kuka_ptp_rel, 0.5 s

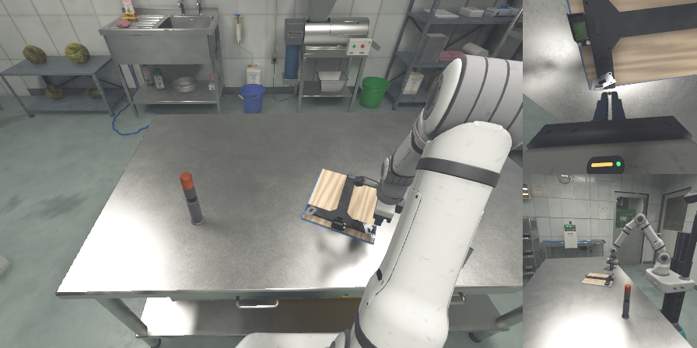R joints 25 31 117 -10 27 -80, 494 -220 72, 4 -10 -99, 90 -44 9, 6. Torso joints 455. Base. Head 0 43. Camera 6 151 731, 73 1 -69, 1 -100 0

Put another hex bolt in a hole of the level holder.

PTP_REL {A1 -0.83, A2 3.12, A3 -1.73, A4 22.77, A5 2.27, A6 -11.64}
GRIP(3.7)
